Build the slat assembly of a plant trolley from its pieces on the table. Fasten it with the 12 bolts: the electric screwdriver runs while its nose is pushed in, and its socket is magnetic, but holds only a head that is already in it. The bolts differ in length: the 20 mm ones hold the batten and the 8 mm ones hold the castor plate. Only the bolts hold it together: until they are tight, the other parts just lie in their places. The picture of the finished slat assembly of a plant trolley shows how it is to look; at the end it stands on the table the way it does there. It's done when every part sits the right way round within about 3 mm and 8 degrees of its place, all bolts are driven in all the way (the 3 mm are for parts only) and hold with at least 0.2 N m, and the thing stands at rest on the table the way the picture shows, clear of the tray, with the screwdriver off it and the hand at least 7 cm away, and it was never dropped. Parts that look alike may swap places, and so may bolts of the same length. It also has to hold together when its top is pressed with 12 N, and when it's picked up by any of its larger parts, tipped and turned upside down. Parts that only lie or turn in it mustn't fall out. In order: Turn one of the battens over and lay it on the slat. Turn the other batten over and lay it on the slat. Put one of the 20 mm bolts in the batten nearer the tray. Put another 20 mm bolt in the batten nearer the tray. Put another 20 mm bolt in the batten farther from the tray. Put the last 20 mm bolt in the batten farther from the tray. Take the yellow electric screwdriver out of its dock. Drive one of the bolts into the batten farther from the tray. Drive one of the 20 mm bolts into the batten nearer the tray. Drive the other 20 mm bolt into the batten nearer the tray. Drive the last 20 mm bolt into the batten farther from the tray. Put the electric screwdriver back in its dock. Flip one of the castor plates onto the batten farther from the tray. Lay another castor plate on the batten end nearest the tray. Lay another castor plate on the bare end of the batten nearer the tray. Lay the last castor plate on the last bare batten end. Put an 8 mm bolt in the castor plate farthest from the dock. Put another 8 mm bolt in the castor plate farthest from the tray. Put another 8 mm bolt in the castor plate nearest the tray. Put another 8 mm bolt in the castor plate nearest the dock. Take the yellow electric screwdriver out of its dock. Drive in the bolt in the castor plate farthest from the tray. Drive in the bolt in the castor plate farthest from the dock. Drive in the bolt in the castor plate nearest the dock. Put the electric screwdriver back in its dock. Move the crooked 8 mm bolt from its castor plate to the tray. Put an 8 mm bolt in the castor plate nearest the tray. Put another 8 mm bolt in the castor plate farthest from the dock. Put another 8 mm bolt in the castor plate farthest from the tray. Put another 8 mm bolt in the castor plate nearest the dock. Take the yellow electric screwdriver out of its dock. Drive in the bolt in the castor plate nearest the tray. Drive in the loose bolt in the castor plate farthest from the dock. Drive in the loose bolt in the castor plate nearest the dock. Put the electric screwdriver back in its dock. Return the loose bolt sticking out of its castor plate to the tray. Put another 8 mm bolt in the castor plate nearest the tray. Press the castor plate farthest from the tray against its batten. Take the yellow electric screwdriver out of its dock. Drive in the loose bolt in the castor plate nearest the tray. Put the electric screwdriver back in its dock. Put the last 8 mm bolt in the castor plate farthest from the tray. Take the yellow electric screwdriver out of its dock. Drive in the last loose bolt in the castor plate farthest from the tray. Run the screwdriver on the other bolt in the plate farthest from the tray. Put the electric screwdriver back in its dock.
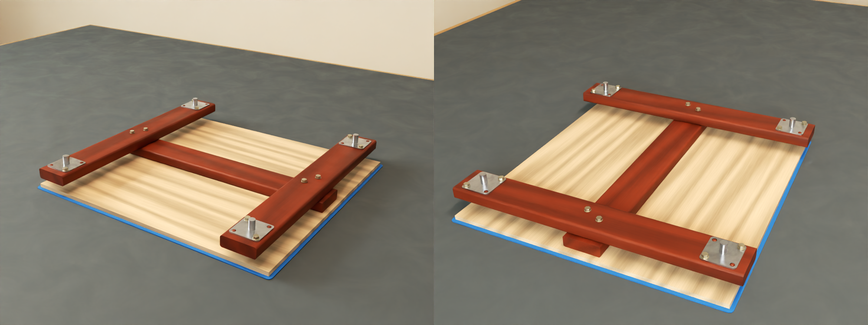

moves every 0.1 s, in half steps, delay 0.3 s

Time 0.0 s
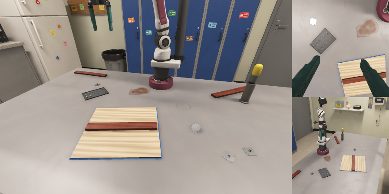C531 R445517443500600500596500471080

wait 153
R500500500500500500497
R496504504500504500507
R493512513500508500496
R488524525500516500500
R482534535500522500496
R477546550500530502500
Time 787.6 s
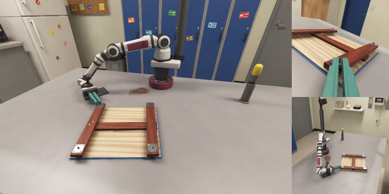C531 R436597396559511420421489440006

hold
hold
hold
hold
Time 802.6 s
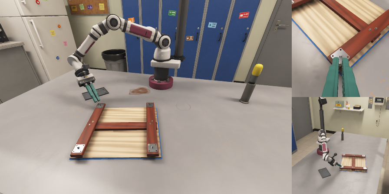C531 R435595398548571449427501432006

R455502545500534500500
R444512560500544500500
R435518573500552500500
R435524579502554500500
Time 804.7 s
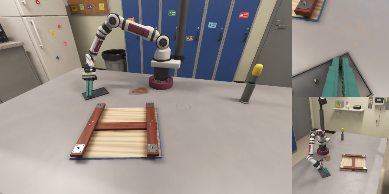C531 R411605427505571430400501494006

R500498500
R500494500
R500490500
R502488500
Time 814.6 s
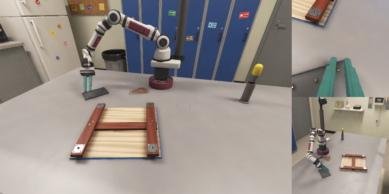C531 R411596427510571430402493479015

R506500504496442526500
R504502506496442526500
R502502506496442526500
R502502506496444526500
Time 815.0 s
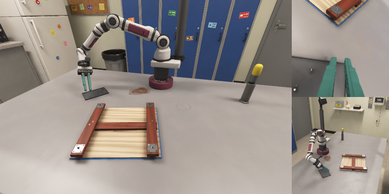C531 R413595427525572436425473439015

R502504506496444526500
R502504506496442526500
R502502506496442528500
R500502506496444528500
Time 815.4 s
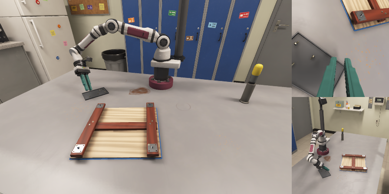C531 R413595429536577447464459416015

R498502504498444526500
R496502506498442526500
R496504506496442526500
R496502504496442528500
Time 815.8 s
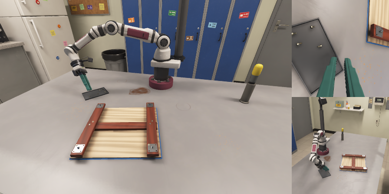C531 R413596430539583461510454412015

R498502504496442528500
R496502506496442526500
R494502506498442526500
R494502504498444526500
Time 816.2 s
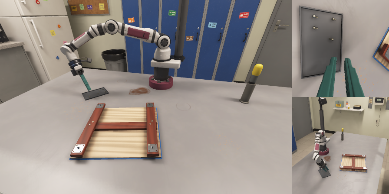C531 R413597431535590475555458428015

R494502504496444526500
R494502504496442526500
R494502502496442526500
R494502500496444526500
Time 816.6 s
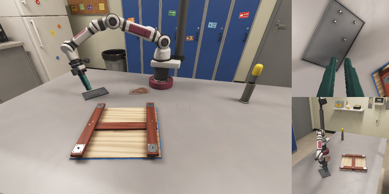C531 R412597432526596486587471460015

R494506502496450524500
R496510502497458520500
R498514500499468516500
R498516498499478512500
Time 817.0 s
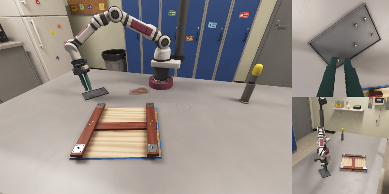C531 R411598432513599490599486496015

R498514498498486506500
R500510500500494502500
R500506502
hold
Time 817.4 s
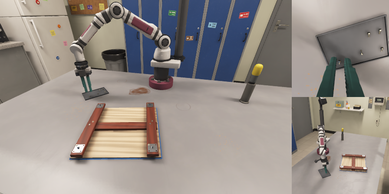C531 R410601433503600491597500523015

hold
hold
hold
hold
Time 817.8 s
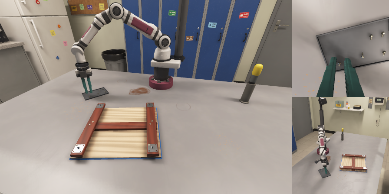C531 R410602433502600491597500524015

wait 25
R500502500500500500495
R500502498
R500504496
R502510494500502500500
R503514492500504500500
R503516492
R501516492500502500500
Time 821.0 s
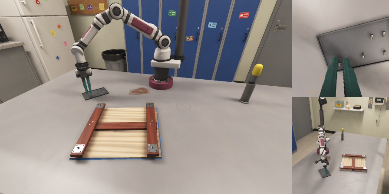C531 R410602432503600491597500524010

R500512494
R502508498
R502506500
R500506500
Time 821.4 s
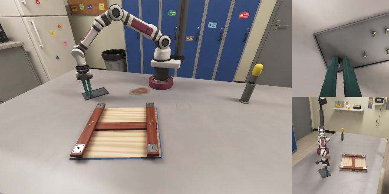C531 R411606430502600491598500522010

R500504498
R500504498
hold
hold
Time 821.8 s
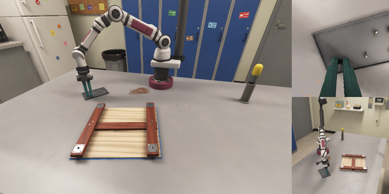C531 R411607430502600491598500522010

R500504500500500500490
hold
hold
hold
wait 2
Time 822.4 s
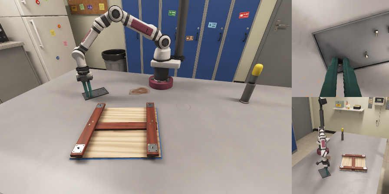C531 R410607430502600491598500522007

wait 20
R502504500500500500514
R502504500500500500504
hold
R502504500500498500500
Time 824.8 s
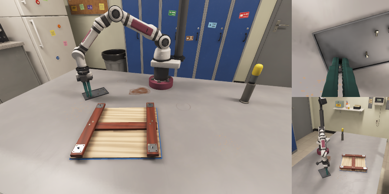C531 R410607430502600491598500522006

R500504502500492500500
R498504502500484500500
R498504502500480500500
R498504502500480500500
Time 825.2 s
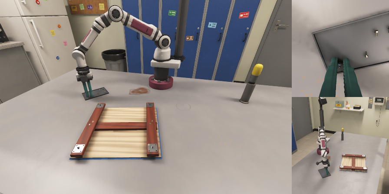C531 R411607430502600491597500524010

R498504502498484500500
R500504500498490500490
R500504500
hold
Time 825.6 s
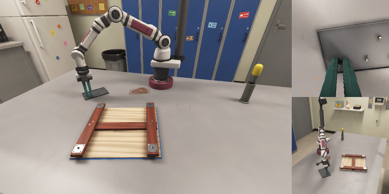C531 R410607430504600491593500537010

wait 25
R500498500
R500492500
R502484498502504498500
R504478498504508494500
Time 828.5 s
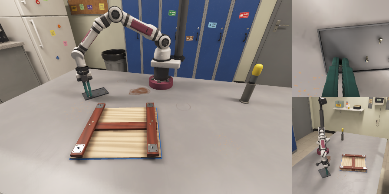C531 R411607430504600491592500539006

R506474496505516490500
R508474495505526484500
R514478493508536477500
R519484489510544473500
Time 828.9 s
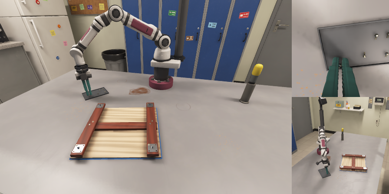C531 R411604430506600492594497535006

R521488487512548471500
R521490485514550469500
R521490485514552467500
R521490483514554467500
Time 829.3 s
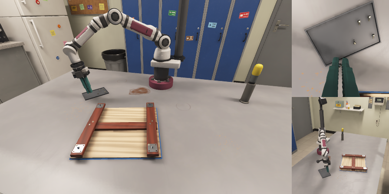C531 R415599428523597495597477501006

R521490483514552467500
R523492482514552467500
R521492483512554469500
R519490481512554469500
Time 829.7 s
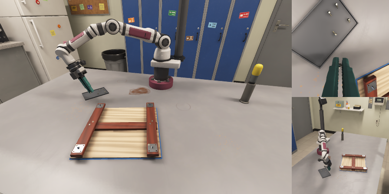C531 R419596424543590492582457462006

R519490481512552467500
R521492479512552467500
R519492479512552467500
R517490481512552467500
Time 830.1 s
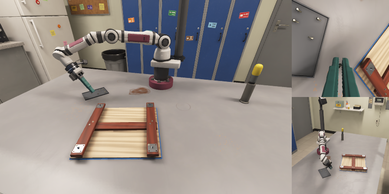C531 R423594420558579481549447431006

R515490481512552469500
R515492481514552469500
R513492479514552467500
R511490479514552467500
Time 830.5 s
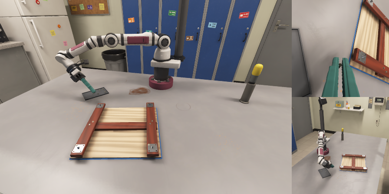C531 R427592416564567463506448415006

R510490477512552469500
R510490475512552469500
R510492477514554469500
R509494479514552469500
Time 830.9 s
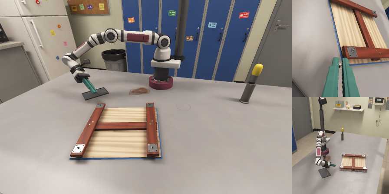C531 R429591411561557445461461417006

R509496481514550469500
R509500483512548471500
R505506490510542475500
R502514494511534479500
